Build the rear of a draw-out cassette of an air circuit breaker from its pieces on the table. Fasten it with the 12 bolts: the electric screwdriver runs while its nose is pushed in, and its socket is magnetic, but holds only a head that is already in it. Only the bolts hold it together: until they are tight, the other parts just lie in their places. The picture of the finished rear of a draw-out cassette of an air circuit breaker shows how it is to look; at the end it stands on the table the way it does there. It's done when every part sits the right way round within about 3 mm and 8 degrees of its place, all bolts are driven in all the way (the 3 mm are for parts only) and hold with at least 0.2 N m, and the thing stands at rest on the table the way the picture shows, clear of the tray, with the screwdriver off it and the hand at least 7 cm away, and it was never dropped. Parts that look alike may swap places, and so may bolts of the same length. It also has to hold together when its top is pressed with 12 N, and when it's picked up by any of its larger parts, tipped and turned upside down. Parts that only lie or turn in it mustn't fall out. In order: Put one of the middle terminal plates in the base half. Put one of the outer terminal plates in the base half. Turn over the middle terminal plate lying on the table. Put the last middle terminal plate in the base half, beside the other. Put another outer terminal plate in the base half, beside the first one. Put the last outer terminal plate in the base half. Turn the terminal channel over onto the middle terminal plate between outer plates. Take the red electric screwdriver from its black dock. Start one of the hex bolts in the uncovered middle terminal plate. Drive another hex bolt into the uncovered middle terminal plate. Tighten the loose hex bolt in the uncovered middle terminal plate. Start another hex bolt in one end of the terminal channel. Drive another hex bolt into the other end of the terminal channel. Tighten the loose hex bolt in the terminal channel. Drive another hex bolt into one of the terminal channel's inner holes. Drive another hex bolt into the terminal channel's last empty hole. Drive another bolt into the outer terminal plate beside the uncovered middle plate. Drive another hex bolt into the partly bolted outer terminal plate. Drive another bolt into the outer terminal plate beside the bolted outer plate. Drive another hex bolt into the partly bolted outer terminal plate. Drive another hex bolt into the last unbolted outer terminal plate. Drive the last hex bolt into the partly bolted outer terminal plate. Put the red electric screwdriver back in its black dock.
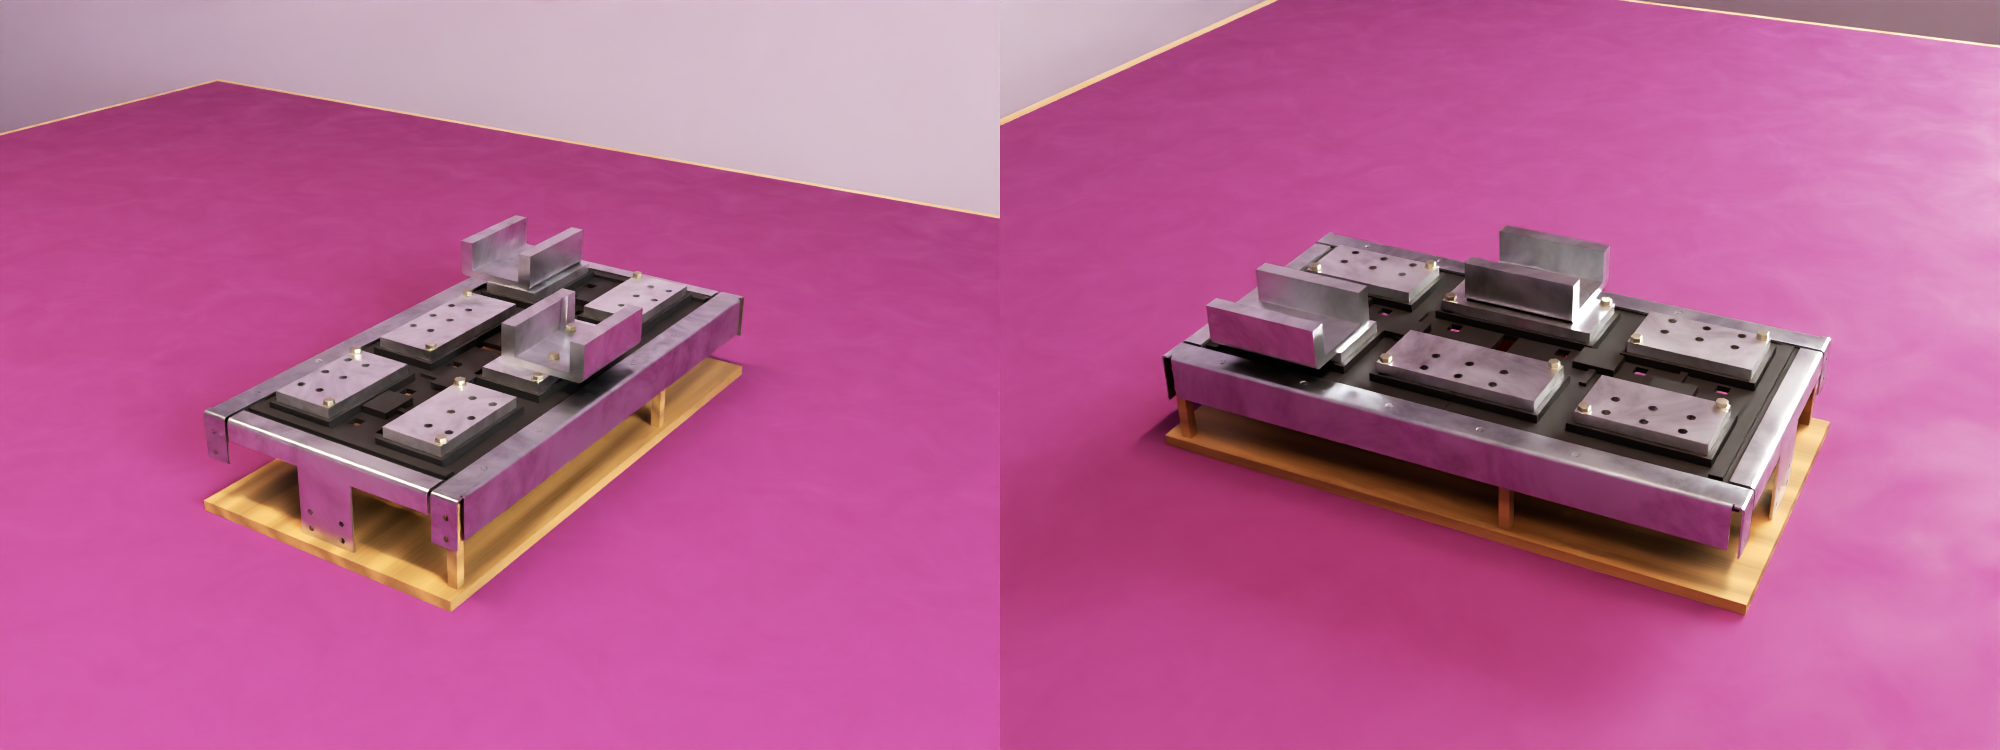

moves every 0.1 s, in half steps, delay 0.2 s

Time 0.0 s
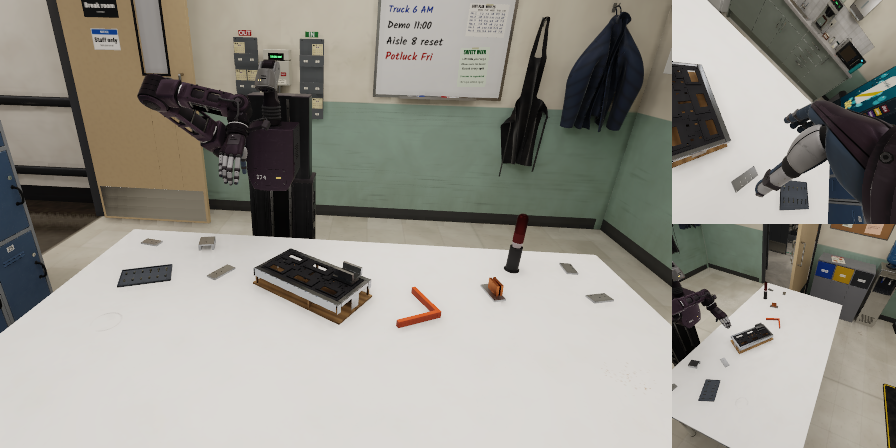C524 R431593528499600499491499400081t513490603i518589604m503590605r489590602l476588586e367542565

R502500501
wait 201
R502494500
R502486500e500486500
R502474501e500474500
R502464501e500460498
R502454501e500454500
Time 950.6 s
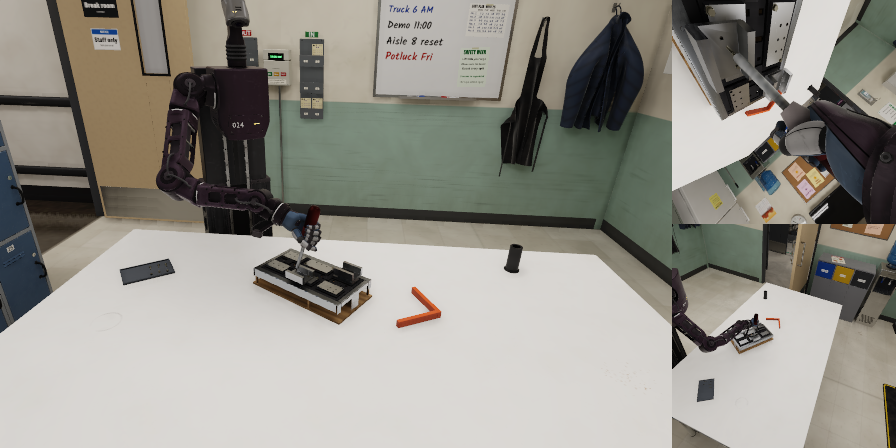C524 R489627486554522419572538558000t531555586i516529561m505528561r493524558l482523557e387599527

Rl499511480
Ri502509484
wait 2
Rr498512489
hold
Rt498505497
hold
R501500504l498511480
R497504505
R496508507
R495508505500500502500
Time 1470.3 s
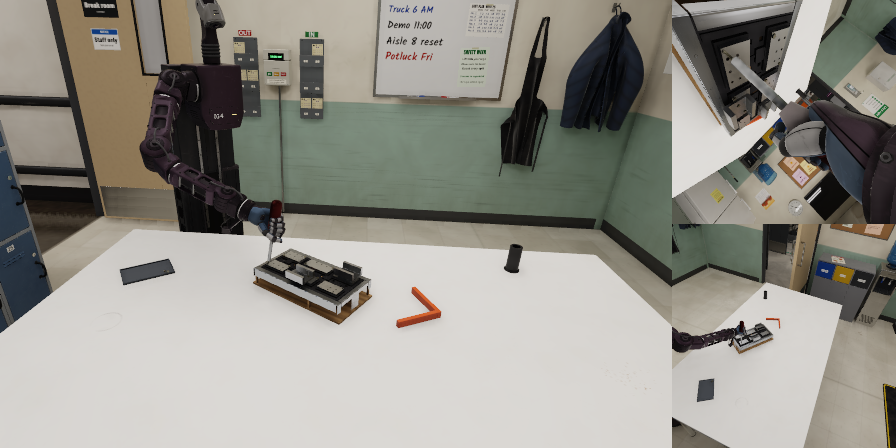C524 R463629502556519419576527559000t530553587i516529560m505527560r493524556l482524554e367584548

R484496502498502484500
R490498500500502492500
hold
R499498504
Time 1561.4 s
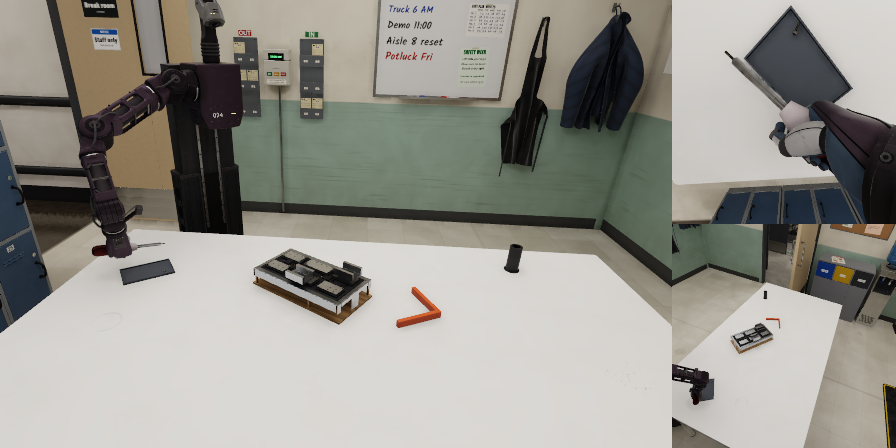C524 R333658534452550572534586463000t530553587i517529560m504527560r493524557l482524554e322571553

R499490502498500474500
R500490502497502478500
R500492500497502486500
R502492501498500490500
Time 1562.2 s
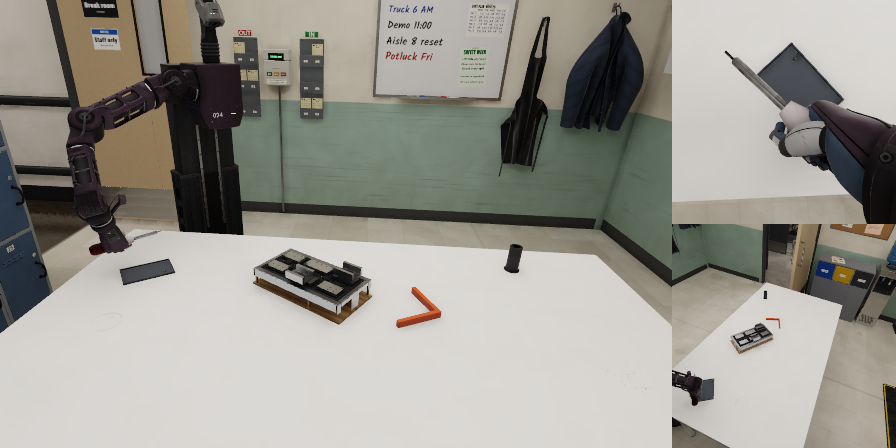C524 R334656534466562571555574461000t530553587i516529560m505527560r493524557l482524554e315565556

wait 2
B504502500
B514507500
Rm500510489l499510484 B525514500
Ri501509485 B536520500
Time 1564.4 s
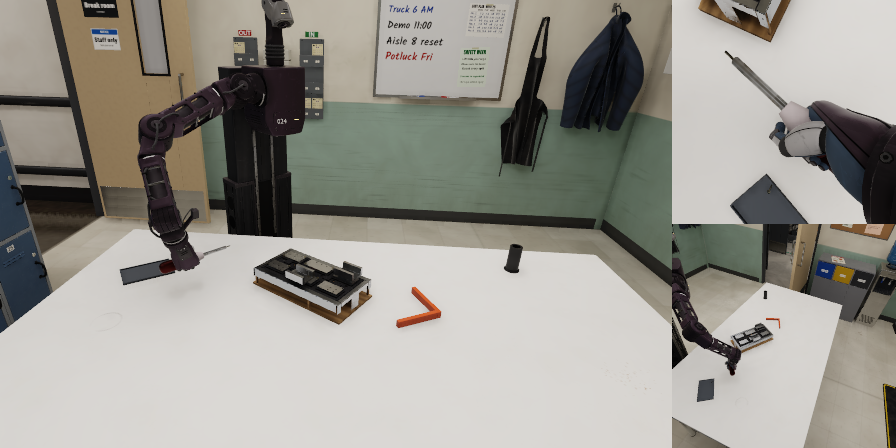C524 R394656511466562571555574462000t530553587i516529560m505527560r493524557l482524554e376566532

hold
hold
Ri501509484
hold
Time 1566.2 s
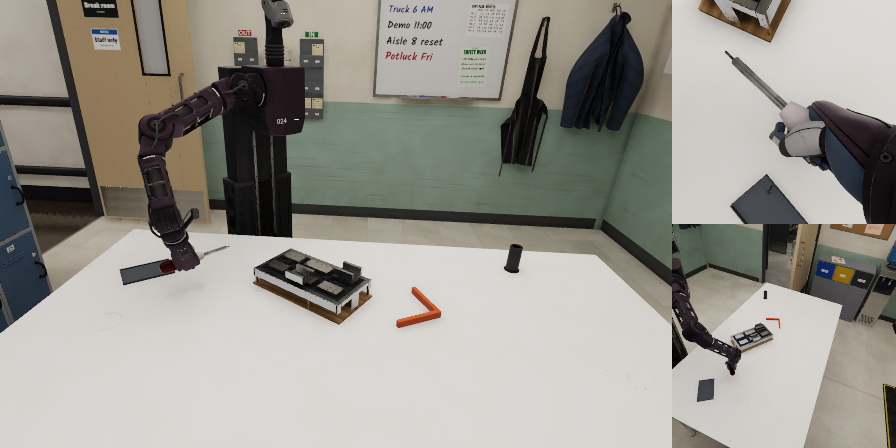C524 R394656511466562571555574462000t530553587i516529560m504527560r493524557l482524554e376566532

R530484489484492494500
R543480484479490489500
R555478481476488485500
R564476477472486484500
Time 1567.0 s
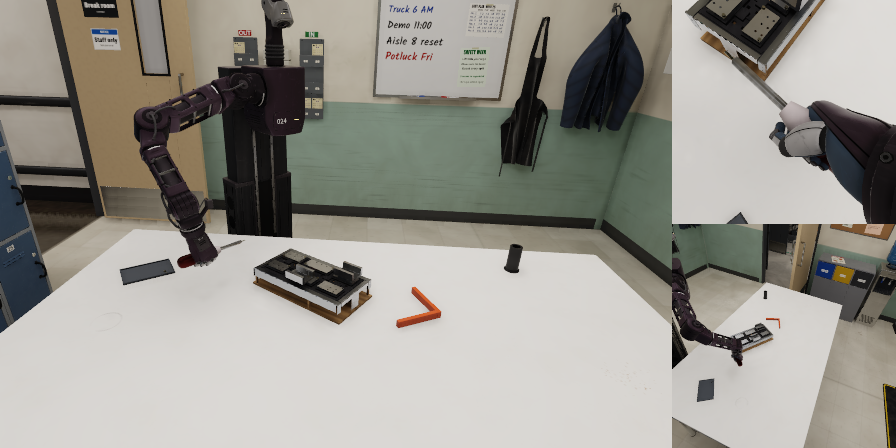C524 R410650504468581549570555454000t530553587i516529560m504527560r493524557l482524554e374560532

R575474470466488487500m500511490
R581472468463488492500
R583472468462488495500
R583474468462490495500
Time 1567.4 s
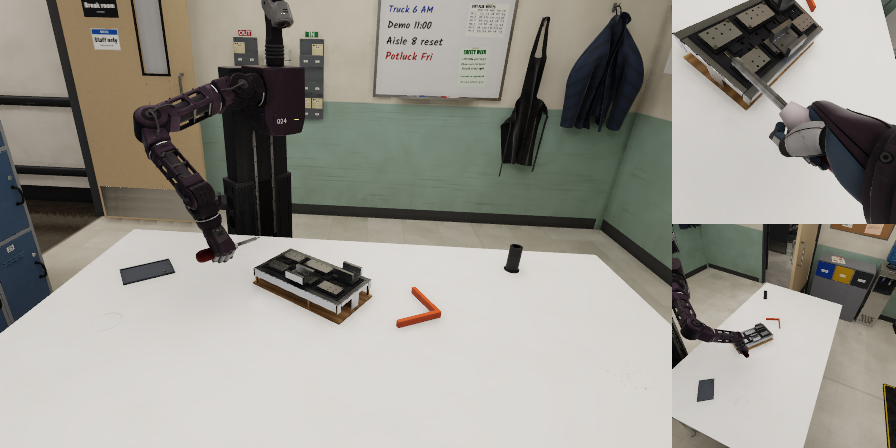C524 R425646497473593527579537451000t530553587i516529560m504527560r493524557l482524554e374560531

R581472468462490495500
R581470470463490499500
R580470473464490502500l499510484
R578472475463490507500
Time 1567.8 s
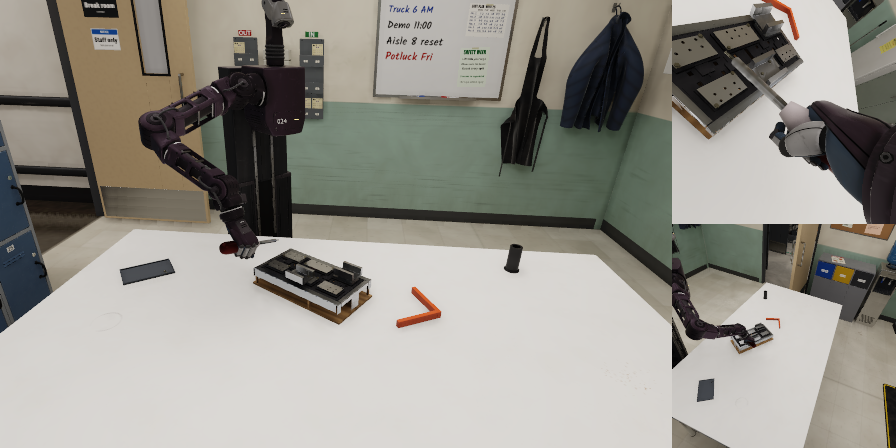C524 R441640489475597499584521450000t530553587i516529560m505527560r493524557l482524554e379563529

R576476474464490513500r499511488
R576478474465490517500e565530480
R578480473465490518500
R578478475465490518500
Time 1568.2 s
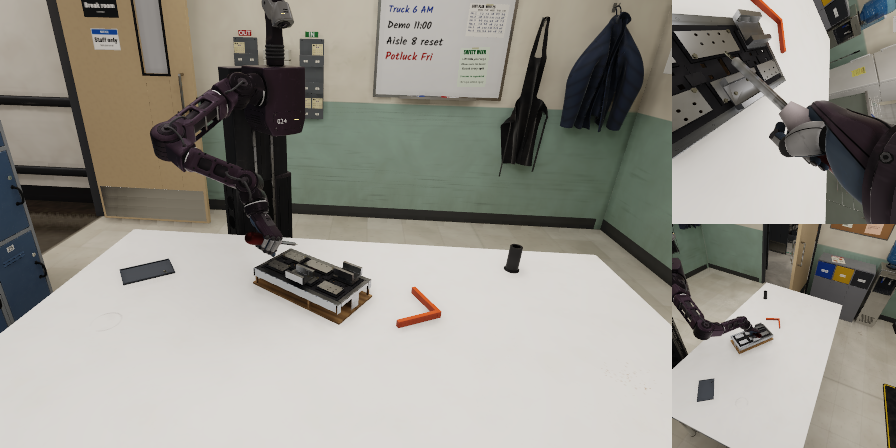C524 R457635482472592474587512452000t530553587i516529560m505527560r493524557l482524554e388570526

R577478478468490520500
R577478478468488522500
R573482479471488523500
R569482479473486525500
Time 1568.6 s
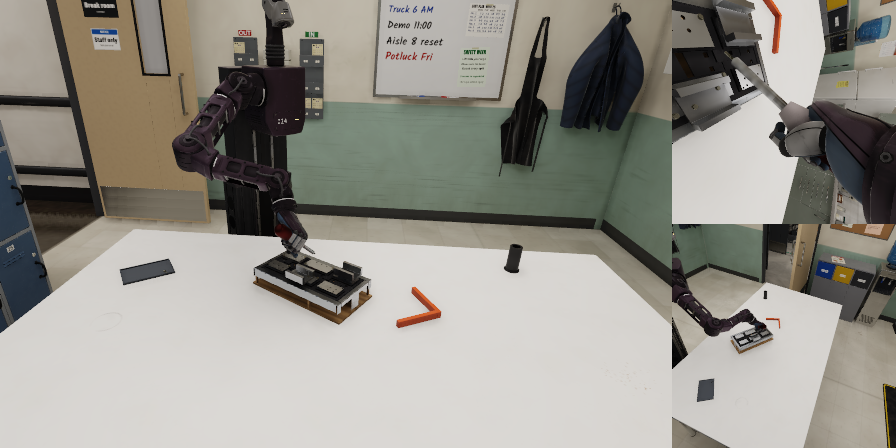C524 R473631476464579451588513455000t530553587i516529560m505527560r493524556l482524554e404576523

R567482478473486527500
R564482477475486526500
R560484475476486528500r499512489
R558484476476484528500m500510489
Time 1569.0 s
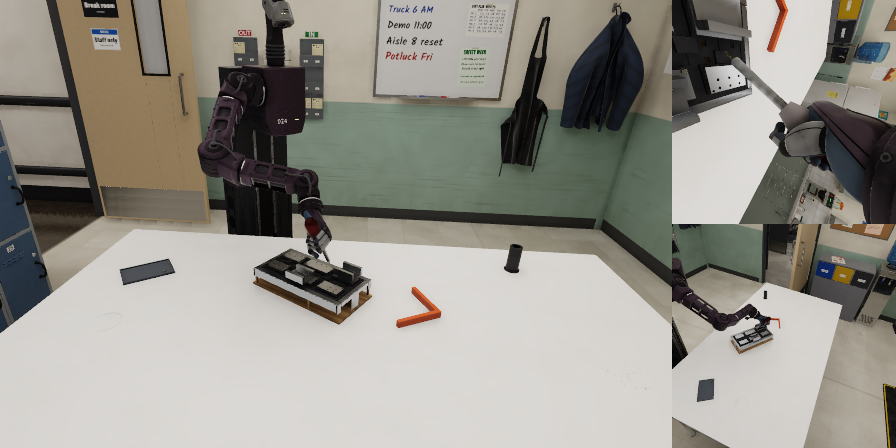C524 R487627471457561434590519460000t530553587i516529560m505527560r493524556l482524554e421579522

R556484476477484526500
R549486480481488523500
R539488484484490520500i502509485
R529496491489492515500
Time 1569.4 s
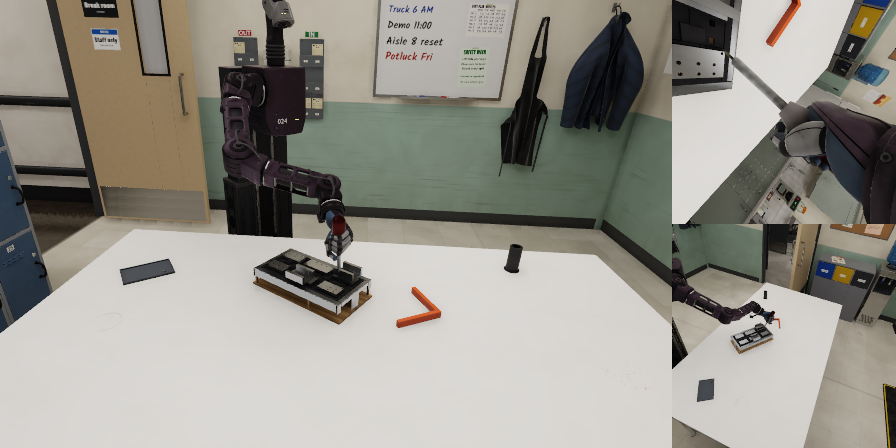C524 R499623465455541421589530465000t530553587i516529560m505527560r493524557l482524554e436579523

R516504496492494510500
R507514503m500511490
R503518505499498502500i501509485
R502522508
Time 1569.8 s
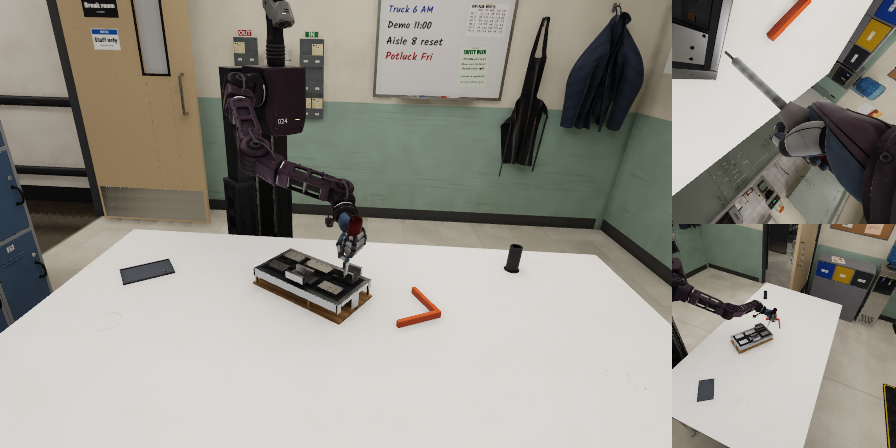C524 R506622462455528415587536466000t530553587i517529560m505527560r493524557l482524554e445578526

R500522508
R498518509
Rr498511489
hold
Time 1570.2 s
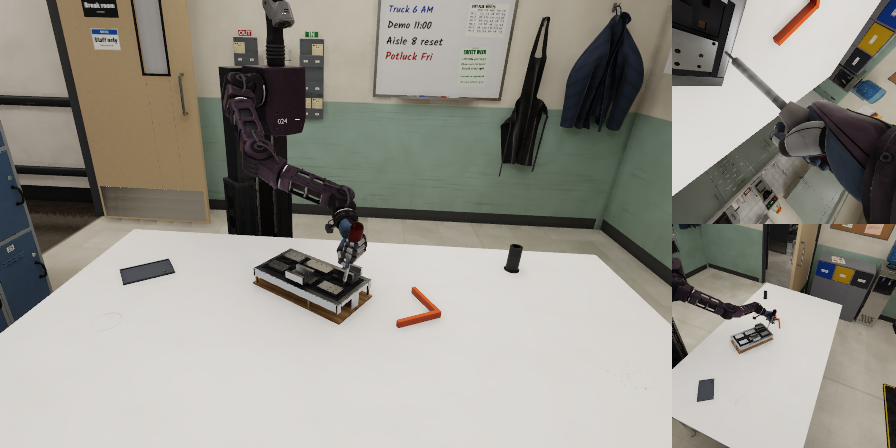C524 R506627463456527414587537467000t530553587i517529560m505527560r493524557l482524554e447580528

hold
hold
hold
hold
hold
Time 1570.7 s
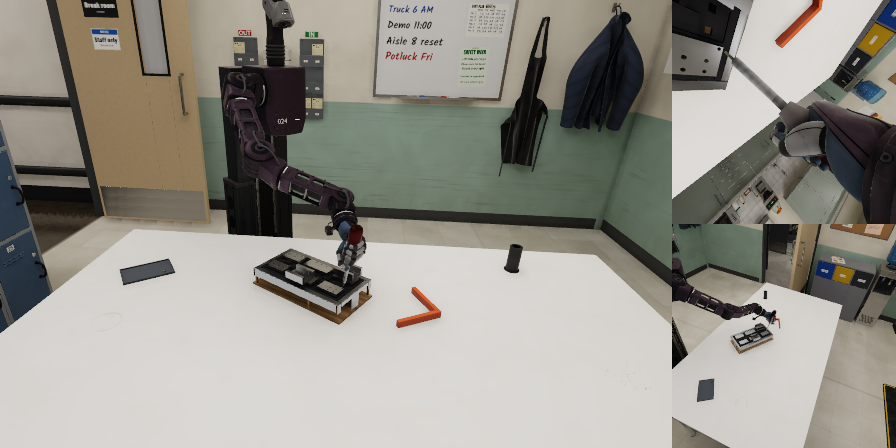C524 R506628463456527414587537467000t530553587i517529560m505527560r492524557l482524554e447581528

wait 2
Rl500511485
Rm499511490
hold
Ri500509485
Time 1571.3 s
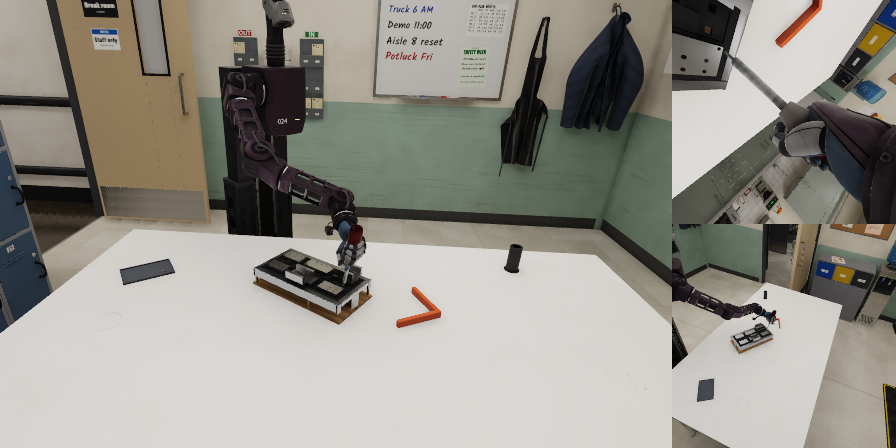C524 R506628463456527414587537467000t530553587i517529560m505527560r492524557l482524554e447581528

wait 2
Rl499510484
hold
R500498502
R499500502
R495504503
R495506503
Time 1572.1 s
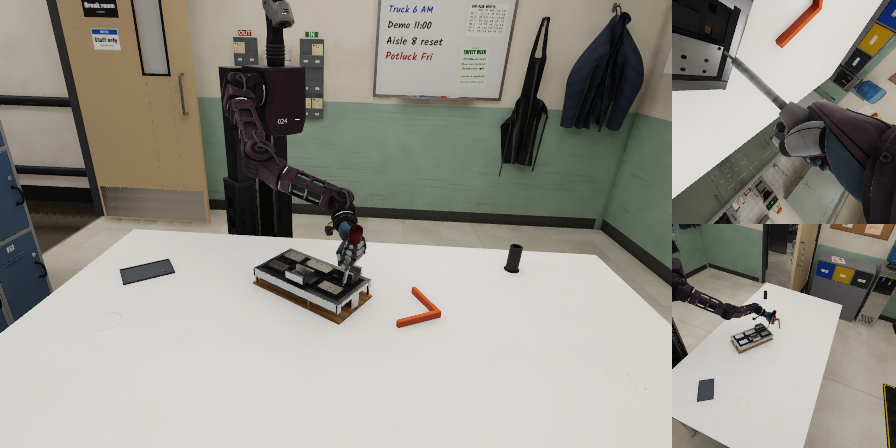C524 R506628463456527414587537467000t530553587i516529560m504527560r492524557l482524554e447581528

R497504503i501509485
R501502504r499512489
Rm500511490
R499500504
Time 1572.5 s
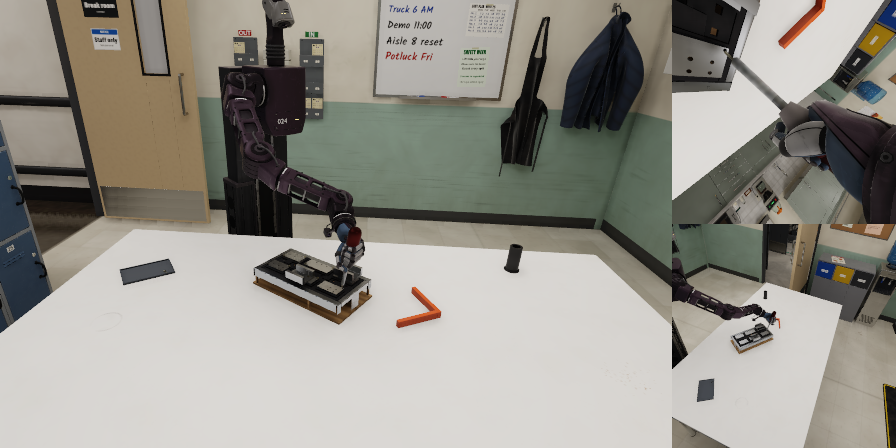C524 R505630463456527414587537467000t530553587i516529560m504527560r492524557l482524554e446581528

hold
R497500505
R499500504
R501496504
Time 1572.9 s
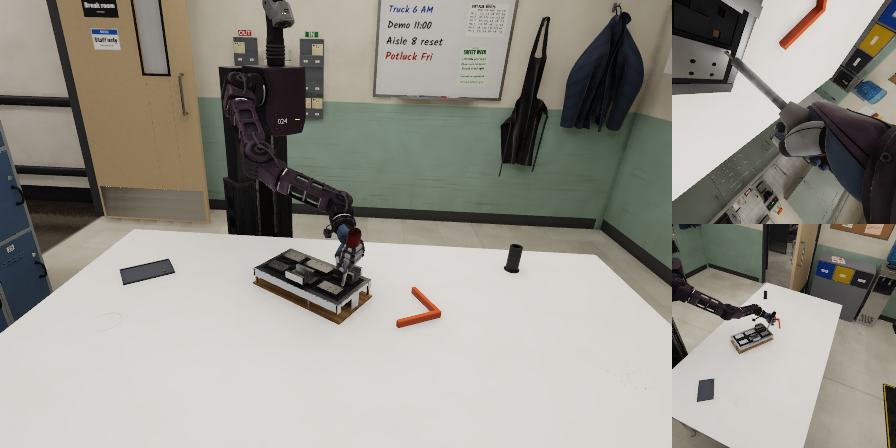C524 R505630463456527414587537467000t530553587i516529560m505527560r493524557l482524554e446582529

R500496502
hold
hold
hold
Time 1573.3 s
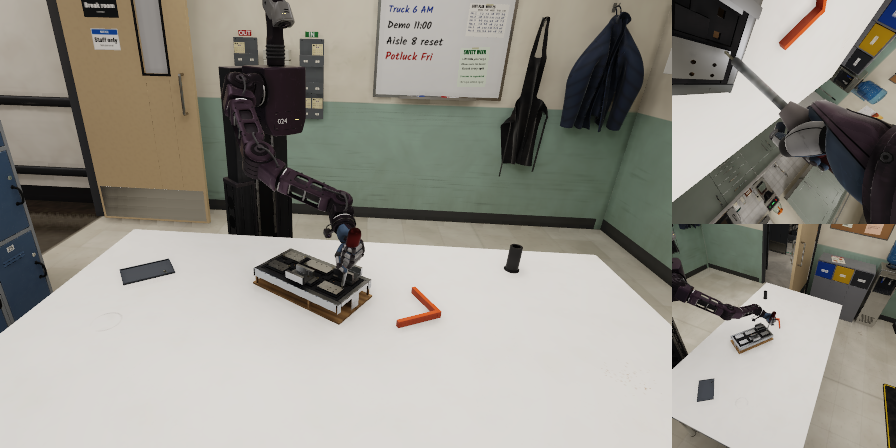C524 R505630463456527415587537467000t530553587i516529560m505527560r493524557l482524554e446582529

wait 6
Rm500510489
hold
Rr499511489
hold
hold
hold
R501498504i502509484
R501498506500498500500
R503498505m500511490
R500500502
R502500501
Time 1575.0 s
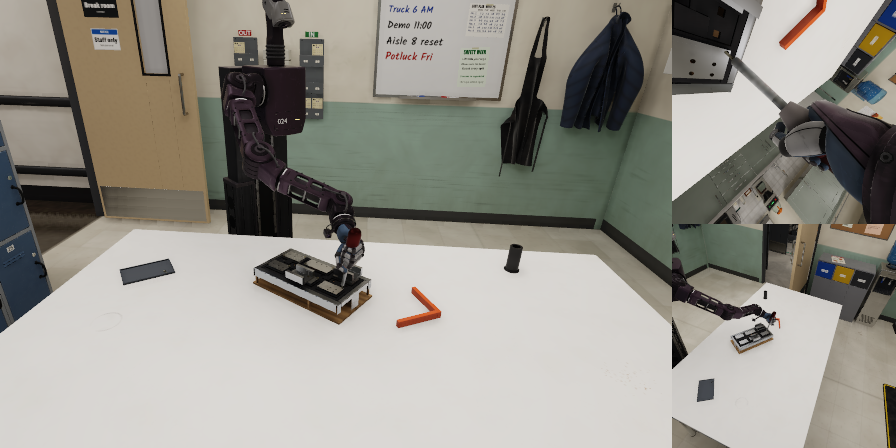C524 R505630463456527414587537467000t530553587i517529560m505527560r493524557l482524554e446582529

hold
R502500501i501509484
hold
R502500501
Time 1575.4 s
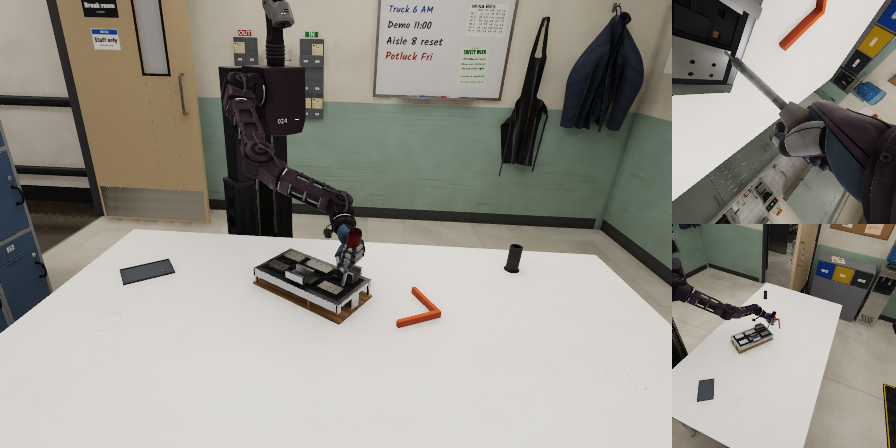C524 R505630463456527414587538468000t530553587i517529560m505527560r493524557l482524554e447582529

R502500500r498511489
R501498504495500497500
R495494514488500493500
R489492521481500490500
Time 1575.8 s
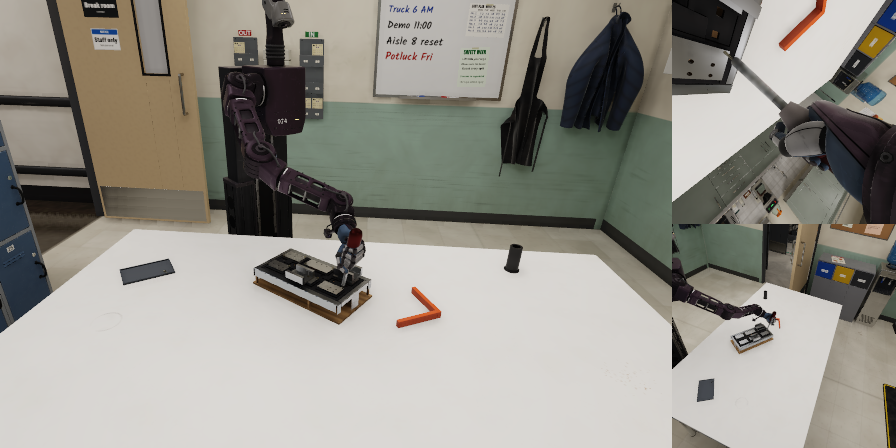C524 R506631463457527414587538468000t530553587i517529560m505527560r493524557l482524554e447582529

R488488526478500487500
R488490526478502487500
R489492523479502489500
R490494519484500492500
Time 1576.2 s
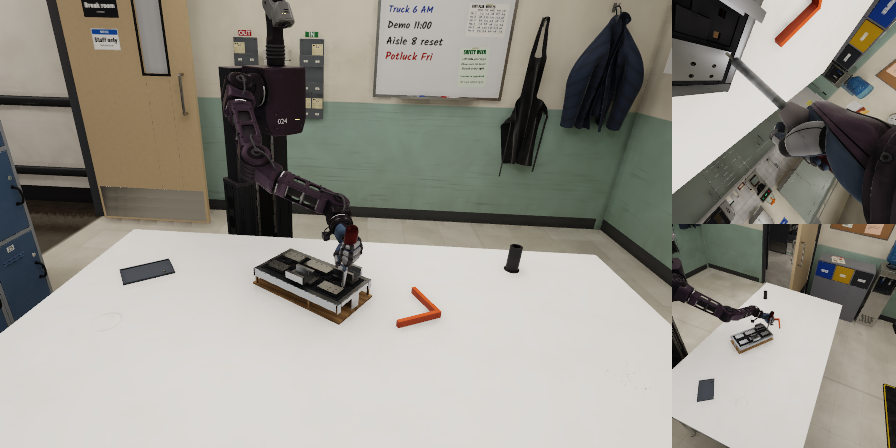C524 R504629466458521412589529465000t530553587i517529560m505527560r492524557l482524554e443584529

R493496514488500495500i501509485
R494496510
R499496506
R501496504500500500500r499511489
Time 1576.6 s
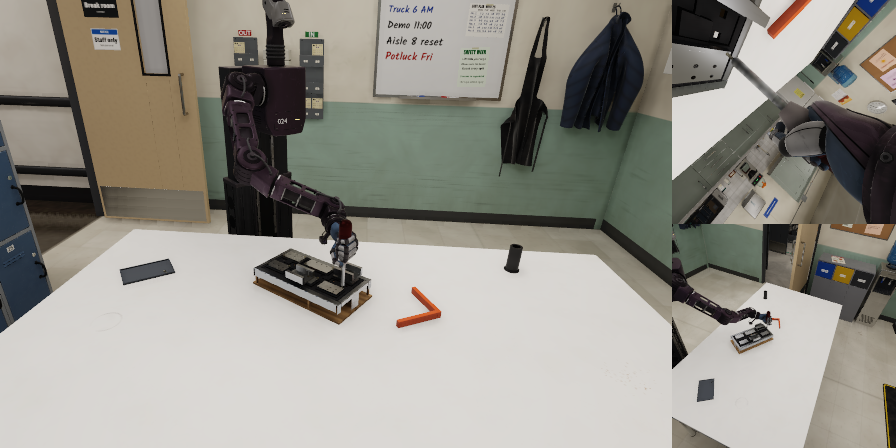C524 R502628469459513410590518461000t530553587i517529560m505527560r492524557l482524554e440587530

R501498504m499511490
hold
hold
hold
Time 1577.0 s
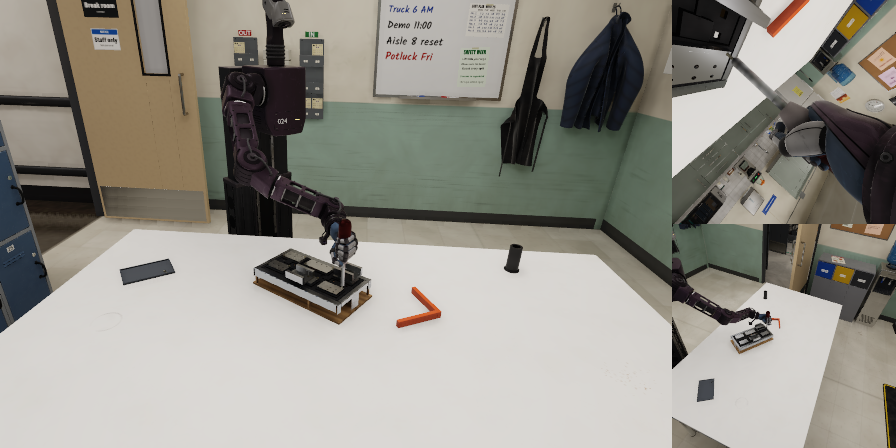C524 R502628469459512410590518461000t530553587i517529560m505527560r493524557l482524554e440587530

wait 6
Rr499511488
hold
Ri500509484
hold
Rm500510490
R500500502
R502500501
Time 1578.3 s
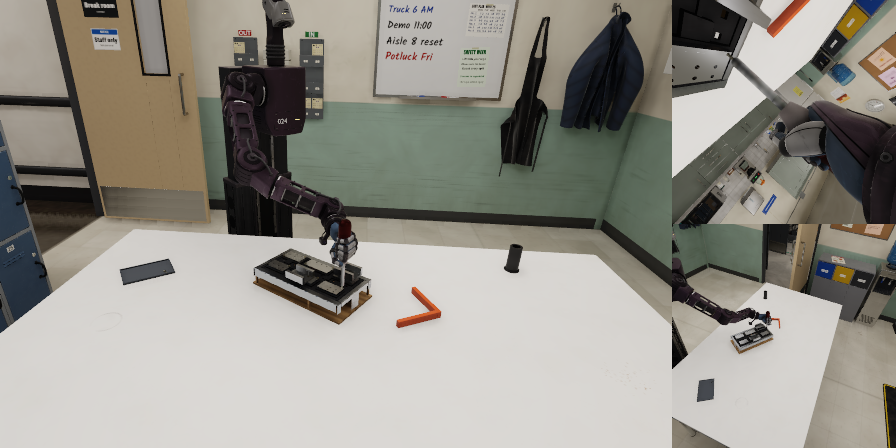C524 R502628469459512410590518461000t530553587i516529560m504527560r493524556l482524554e440587530

hold
R503498503
R503500505
R501500506
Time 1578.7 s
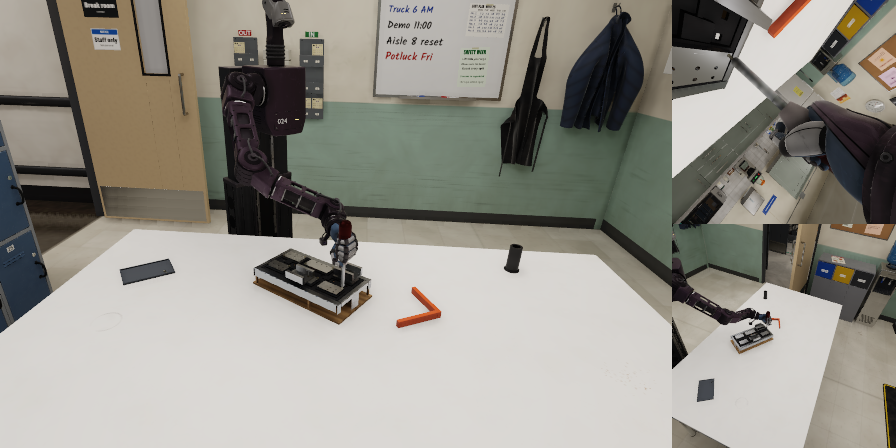C524 R502629469459512410590518461000t530553587i516529560m505527560r493524556l482524554e440587530

R499498506
R497498505i501509485r499512489
hold
R499500502
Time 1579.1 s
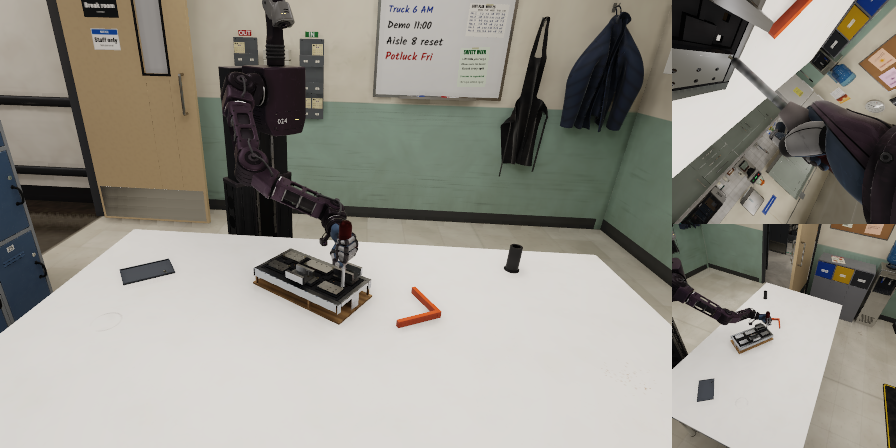C524 R502629469459511410590518461000t530553587i516529560m505527560r493524556l482524554e440588531

hold
R500498502
hold
hold
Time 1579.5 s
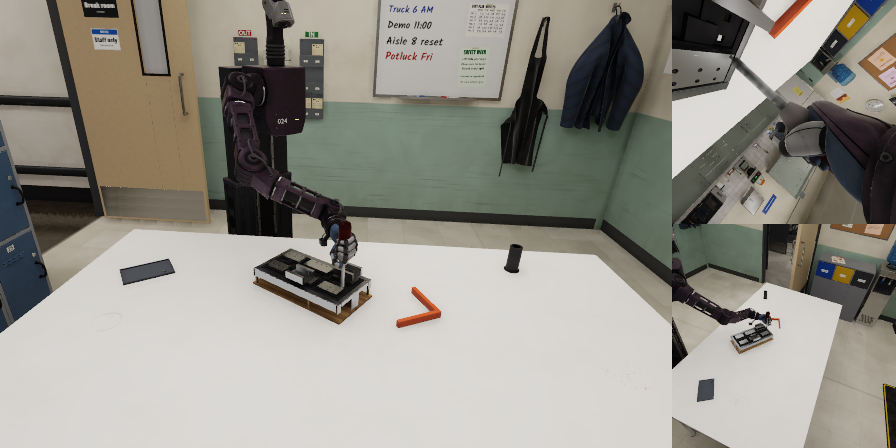C524 R502629469459512410590518461000t530553587i516529560m505527560r493524557l482524554e440588531

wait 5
Rr498511489
hold
R500500502
R499502502
R500504502
hold
R501504504
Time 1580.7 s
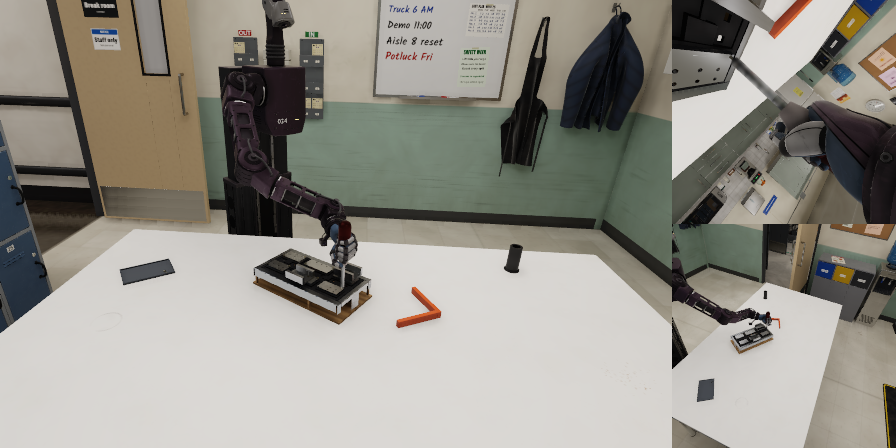C524 R502629469459512410590518461000t530553587i516529560m505527560r492524557l482524554e440588531

R501504506
Rl500510483
R499504506
R499504504
hold
R500506502
Rr499512489
